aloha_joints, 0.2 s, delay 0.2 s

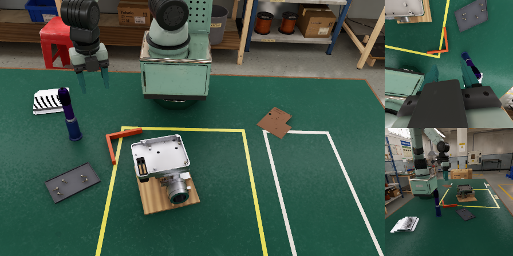R joints 70 20 42 125 -20 42 -38, 306 -236 273, 0 0 -100, 40 -92 0, 56. Camera 1090 14 869, -72 4 -70, 1 100 5
[1.219, 0.344, 0.729, 2.183, -0.347, 0.725, -0.668, 0.60]

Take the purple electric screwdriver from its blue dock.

[1.301, 0.399, 0.576, 2.074, -0.320, 0.756, -0.479, 0.60]
